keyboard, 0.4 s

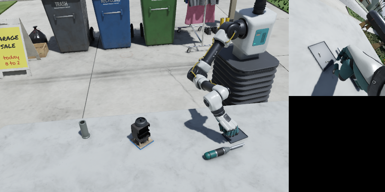R 386 953 948, 0 100 0, 76 0 -65, 3, tips 17 34 106, 18 60 108, 6 43 74, -10 40 66, -21 39 60. Base. Camera 1750, -3 58 81, 100 6 0

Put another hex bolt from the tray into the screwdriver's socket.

> d11 f25 w9 q4
